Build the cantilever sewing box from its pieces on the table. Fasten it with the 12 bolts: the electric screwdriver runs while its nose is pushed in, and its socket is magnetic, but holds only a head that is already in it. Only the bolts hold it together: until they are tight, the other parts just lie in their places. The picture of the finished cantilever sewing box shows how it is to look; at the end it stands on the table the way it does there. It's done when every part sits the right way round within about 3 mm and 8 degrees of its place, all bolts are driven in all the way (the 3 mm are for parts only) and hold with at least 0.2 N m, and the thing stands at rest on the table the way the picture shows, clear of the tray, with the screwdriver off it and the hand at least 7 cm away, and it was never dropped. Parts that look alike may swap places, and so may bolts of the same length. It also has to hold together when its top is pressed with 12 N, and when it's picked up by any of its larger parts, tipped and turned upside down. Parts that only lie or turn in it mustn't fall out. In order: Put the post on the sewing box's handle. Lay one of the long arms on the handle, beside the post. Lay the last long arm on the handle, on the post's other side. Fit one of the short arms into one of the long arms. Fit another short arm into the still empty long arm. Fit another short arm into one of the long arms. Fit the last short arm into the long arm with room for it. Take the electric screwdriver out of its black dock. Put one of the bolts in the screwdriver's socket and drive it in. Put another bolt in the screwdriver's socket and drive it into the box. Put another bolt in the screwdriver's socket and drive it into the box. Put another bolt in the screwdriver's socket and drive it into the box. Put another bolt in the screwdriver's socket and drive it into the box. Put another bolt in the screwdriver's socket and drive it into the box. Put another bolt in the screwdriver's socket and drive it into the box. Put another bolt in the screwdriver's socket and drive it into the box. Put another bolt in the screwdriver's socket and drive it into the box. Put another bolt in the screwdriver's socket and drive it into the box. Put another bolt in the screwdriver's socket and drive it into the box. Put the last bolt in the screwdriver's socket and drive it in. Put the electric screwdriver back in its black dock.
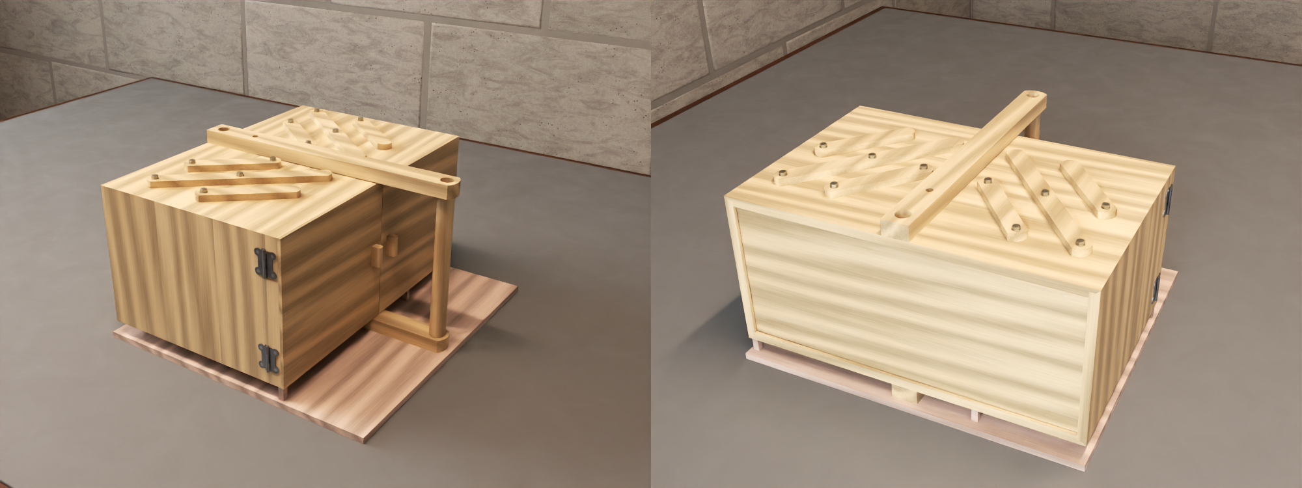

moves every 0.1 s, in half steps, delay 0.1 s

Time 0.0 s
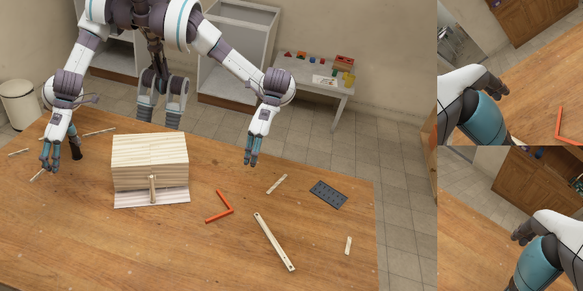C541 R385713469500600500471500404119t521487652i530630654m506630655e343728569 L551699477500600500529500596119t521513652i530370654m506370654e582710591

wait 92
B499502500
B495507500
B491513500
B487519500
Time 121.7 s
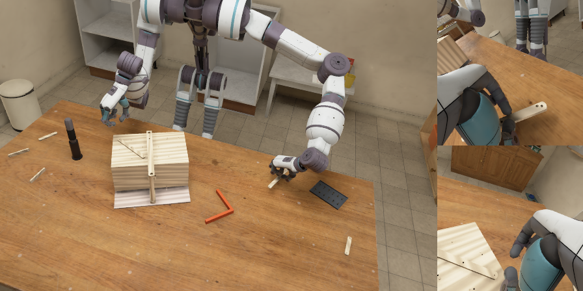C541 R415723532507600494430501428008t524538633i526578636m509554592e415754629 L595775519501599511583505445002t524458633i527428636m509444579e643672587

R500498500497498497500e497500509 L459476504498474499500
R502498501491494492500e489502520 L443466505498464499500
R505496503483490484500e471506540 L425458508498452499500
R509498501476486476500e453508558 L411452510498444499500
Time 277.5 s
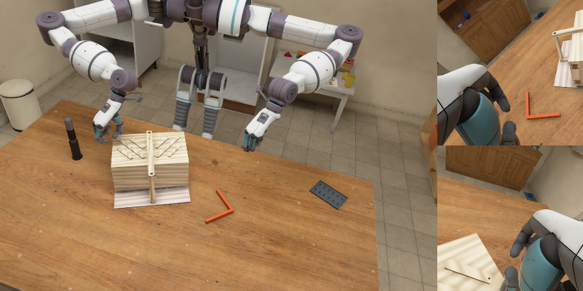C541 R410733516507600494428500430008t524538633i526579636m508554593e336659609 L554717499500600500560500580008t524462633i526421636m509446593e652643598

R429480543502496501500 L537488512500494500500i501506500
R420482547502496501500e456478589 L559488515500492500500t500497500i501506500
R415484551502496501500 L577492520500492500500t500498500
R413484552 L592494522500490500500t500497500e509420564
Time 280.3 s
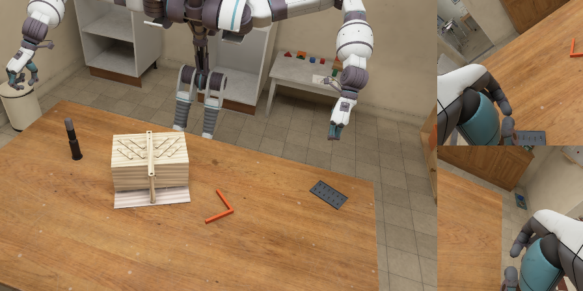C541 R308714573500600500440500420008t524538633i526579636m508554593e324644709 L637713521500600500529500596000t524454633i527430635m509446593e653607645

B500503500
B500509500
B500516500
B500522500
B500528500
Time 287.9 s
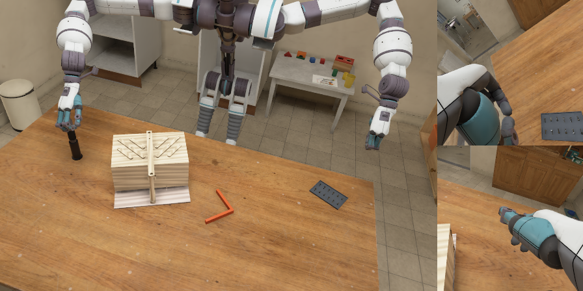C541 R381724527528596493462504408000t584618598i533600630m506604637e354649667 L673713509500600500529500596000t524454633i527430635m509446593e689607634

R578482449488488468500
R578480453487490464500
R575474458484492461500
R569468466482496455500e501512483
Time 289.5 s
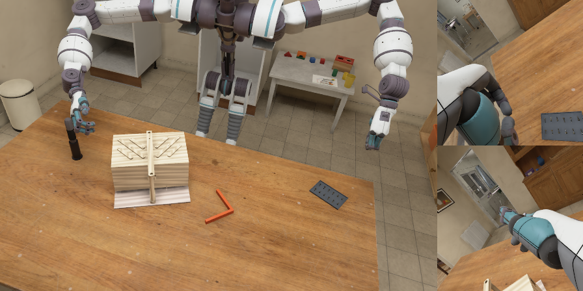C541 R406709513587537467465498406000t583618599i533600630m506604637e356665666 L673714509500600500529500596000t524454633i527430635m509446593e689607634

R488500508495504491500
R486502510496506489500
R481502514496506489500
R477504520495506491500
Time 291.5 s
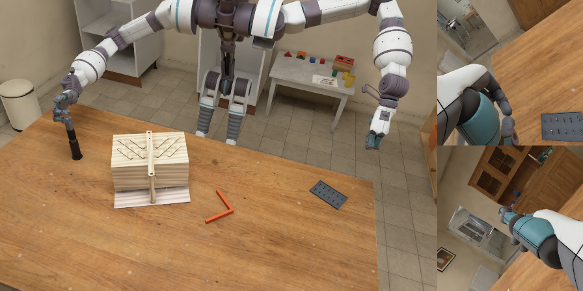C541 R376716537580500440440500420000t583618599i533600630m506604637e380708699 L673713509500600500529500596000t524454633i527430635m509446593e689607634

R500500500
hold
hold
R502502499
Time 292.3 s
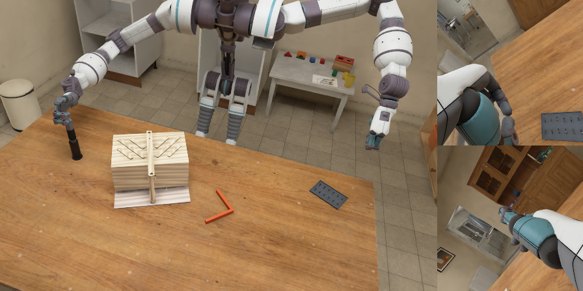C541 R376720537580500440440500420000t583618599i533600630m506604637e382711698 L673714509500600500529500596000t524454633i527430635m509446593e689607634

R500554500e548566485
R500558500e552566480
R501552496
R501540491
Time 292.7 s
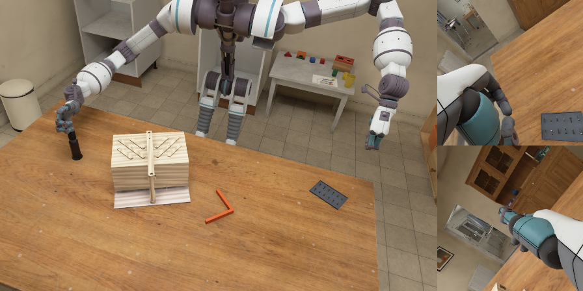C541 R376731537580500440440500420000t583618599i533600630m506604637e392724695 L673713509500600500529500596000t524454633i527430635m509446593e689607634

R500530487
R502516487
R501508489
R502504493
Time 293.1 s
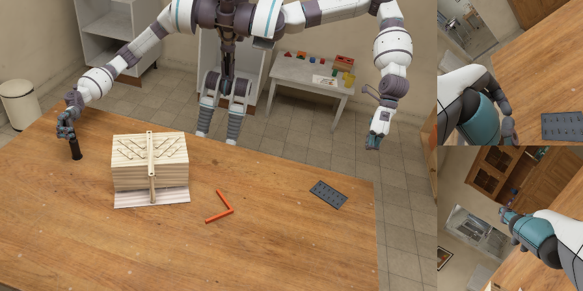C541 R376736534580500440440500420000t583618599i533600630m506604637e395728691 L673713509500600500529500596000t524454633i527430635m509446593e689607634

hold
hold
R500502500
Ri499493497m500492497
Ri499484491m501482491
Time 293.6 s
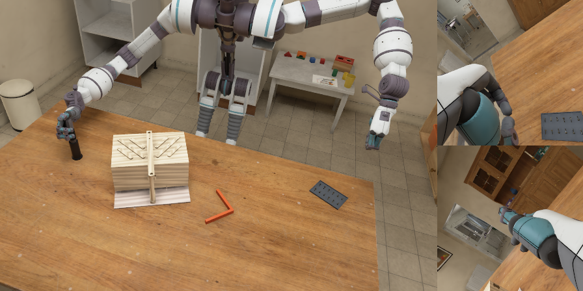C541 R376736533580500440440500420000t584617598i533600630m506604637e395729690 L673713509500600500529500596000t524454633i527430635m509446593e689607634

Ri499484491m501483490
Ri500486490m500484489
Ri500488489m500487488
Ri500489488m500488487
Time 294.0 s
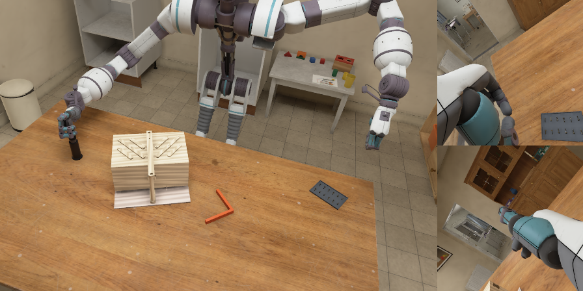C541 R376736533580500440440500420000t584617598i532581618m507583624e395728690 L673713509500600500529500596000t524454633i527430635m509446593e689607634

Ri500491488m500490487
Ri500492488m500492486
Ri500501502m500491486
Rm500491485
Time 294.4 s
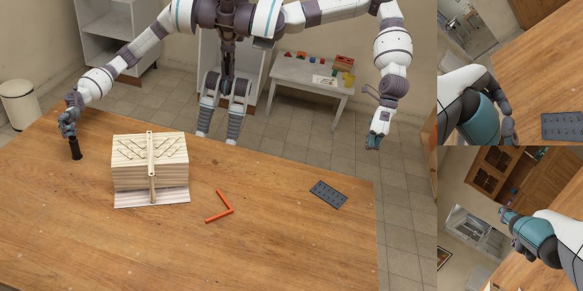C541 R376736533580500440440500420000t584617599i532569603m507570606e395728690 L673713509500600500529500596000t524454633i527430635m509446593e689607634

Rm500492485
Ri500499499m500500499
Ri500499498m500501500
Ri500498497m500500499
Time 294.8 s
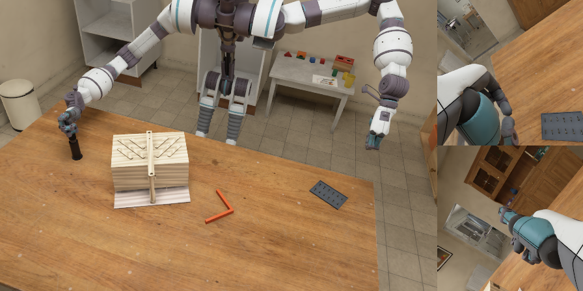C541 R376736533580500440440500420000t584617598i532572608m507563596e395729690 L673713509500600500529500596000t524454633i527430635m509446593e689607634

Ri500498497m500500498
Ri500497496m500500497
R500498500i500497496m500500497
R498494501i500498496m500499496
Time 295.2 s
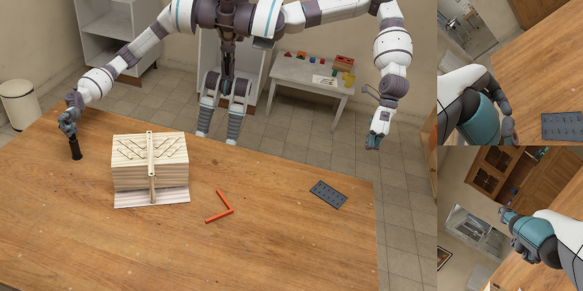C541 R376736533580500440440500420000t584617598i532570604m507563595e395729690 L673713509500600500529500596000t524454633i527430635m509446593e689607634

R498486501i500498497
R498476499i500498497m500499496
R498462501i500498497m500499496
R498450501i500498497
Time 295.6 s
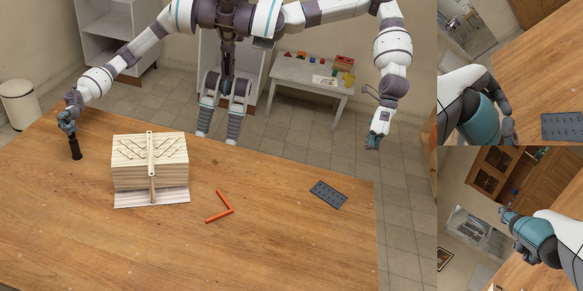C541 R376733533580499440440500420000t584617598i532568600m507561592e394728690 L673713509500600500529500596000t524454633i527430635m509446593e689607634

R500438500i500498497m500499496
R502428499i500499497e462454518
R504422501501500504500i500499497
R501424502i500499497m500500496
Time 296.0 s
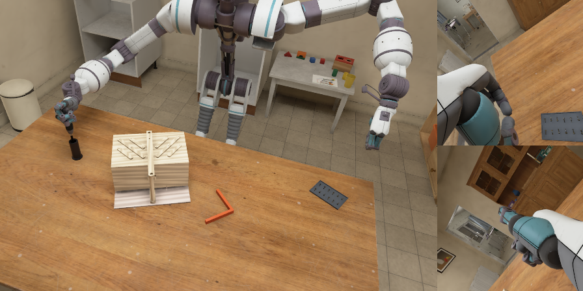C541 R376720533580499440440500420000t584617598i532566597m507559590e389722693 L673714509500600500529500596000t524454633i527430635m509446593e689607634

R499434502i500499497e478468509
R498456501i500499497m500500496
R500474500i500499497m500500496e496496501
Ri500499497m500500496
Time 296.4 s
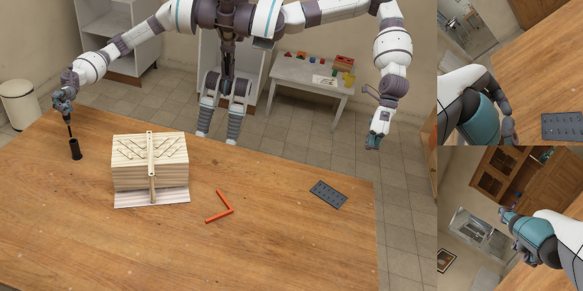C541 R376709533580500440440500420000t584617598i532565595m507558589e384716695 L673713509500600500529500596000t524454633i527430635m509446593e689607634

Ri500499497m500500496
Ri500499497m500500496
hold
Ri500499497m500500496
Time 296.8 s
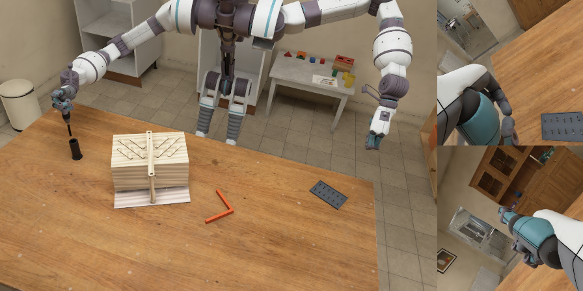C541 R376708533580500440440500420000t584617598i532564595m507557587e385716695 L673713509500600500529500596000t524454633i527430635m509446593e689607634

hold
Ri500499497
Rm500500496
Ri500499497 Le507520510
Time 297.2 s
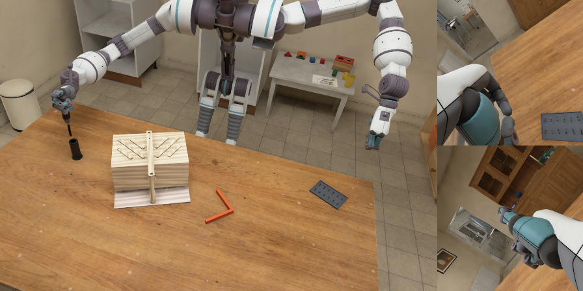C541 R376708533580500440440500420000t584617598i532564594m507557587e385716695 L673713509500600500529500596000t524454633i527430635m509446593e689607634

Le511534515
Ri500499497 Le510538518
Rm500500496 Le507536517
Ri500499496 Le507538517
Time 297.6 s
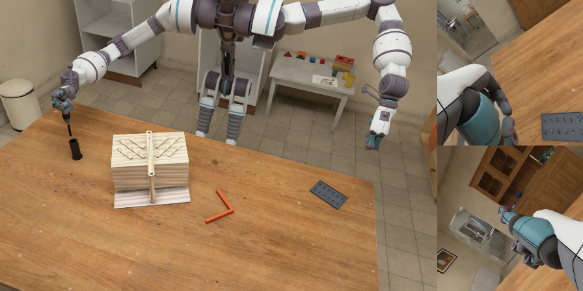C541 R376708533580500440440500420000t584617598i532563594m507556586e385716695 L673714509500600500529500596000t524454633i527430635m509446593e691612636

R500496500 Le509538516
Le509538514
Rm501500496 Le506538513
Le506540513
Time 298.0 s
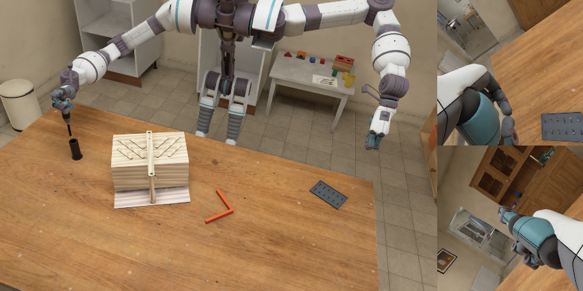C541 R376708533580500440440500420000t585617598i532562593m507556586e385716695 L673713509500600500529500596000t524454633i527430635m509446593e692620640

Le506542513
Rm500500496 Le506540513
Le503542510
Le503542510
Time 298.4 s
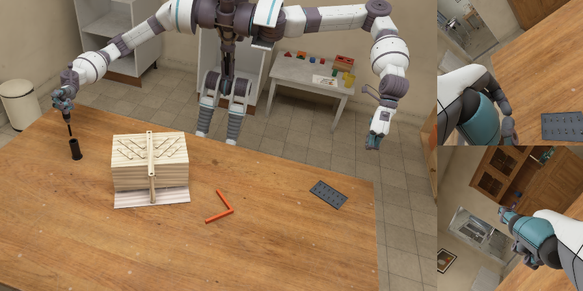C541 R376708533580500440440500420000t585617598i532562593m507555585e385716695 L673713509500600500529500596000t524454633i527430635m509446593e693629642

Ri500499496m500500496 Le503542510
Le503542510
Le500544508
Rm500500496 Le500544506
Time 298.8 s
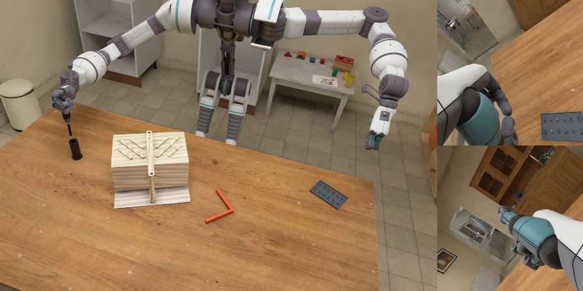C541 R376708533580500440440500420000t585617598i532562593m507555585e385716695 L673713509500600500529500596000t524454633i527430635m509446593e694637644

Le500544506
Le500544506
Rm500500495 Le497544505
Le497546503
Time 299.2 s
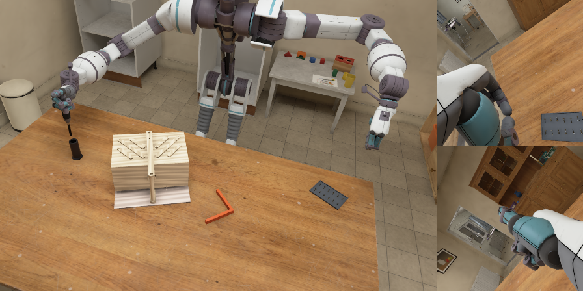C541 R376708533580500440440500420000t585617598i532562593m507554585e385716695 L672713509500600500529500596000t524454633i527430635m509446593e694647646

Le497548503
Ri500499496 Le497546503
R500502500502500501500 Le496546499
Le494548500
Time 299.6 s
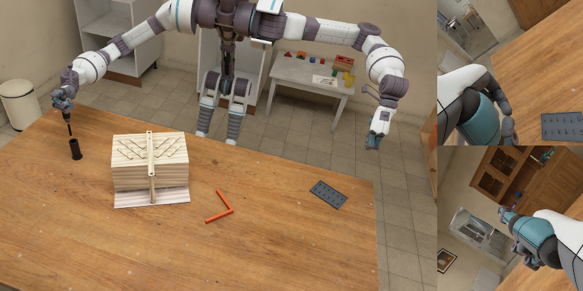C541 R376708533580500440440500420000t585617598i532561592m507554584e385716695 L673713509500600500529500596000t524454633i527430635m509446593e693656646

Le493546498
hold
hold
R501500502
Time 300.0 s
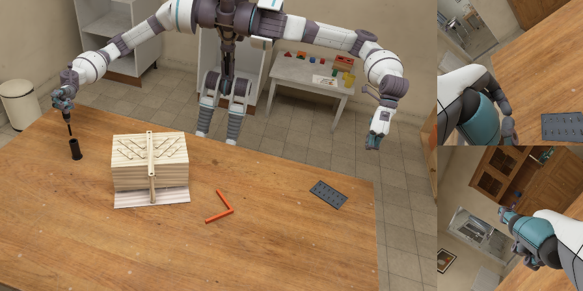C541 R376708533580500440440500420000t585617598i532561592m507554584e385715695 L673713509500600500529500596000t524454633i527430635m509446593e692665646

hold
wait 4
L500506500e498508501
L500516500
L501536502
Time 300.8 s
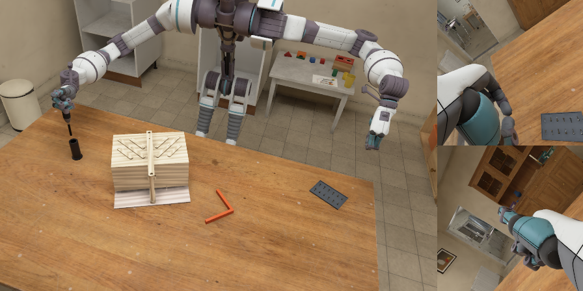C541 R376708533580500440440500420000t585617598i532561592m507554584e385715695 L673714509500600500529500596000t524454633i527430635m509446593e692665646

L500550500e499506502
L501578502
L498590501e499510498
L498594501
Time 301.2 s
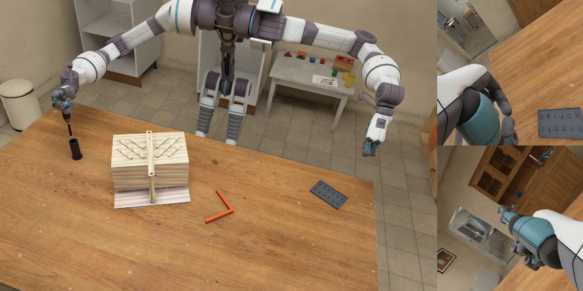C541 R376708534580500440440500420000t585617598i532561592m507554584e384716695 L672725509500600500529500596000t524454633i527430635m509446593e692666646

L500598500e499510490
L501608504
L496600501e499518484
Re505492496 L497584497
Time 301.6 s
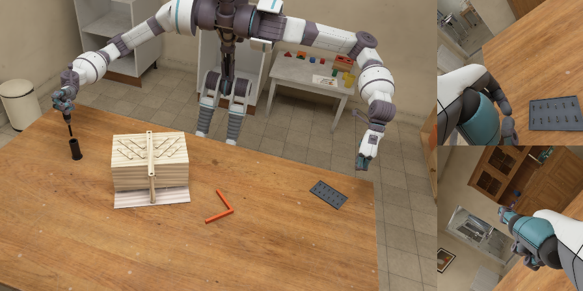C541 R376710534580500440440501420000t585617598i532561592m507554584e384716696 L672746510500600501529499596000t524454633i527430635m509446593e692668644

Re510494497 L500588500e499514477
L500562494498500501500
L503558503
L502528501
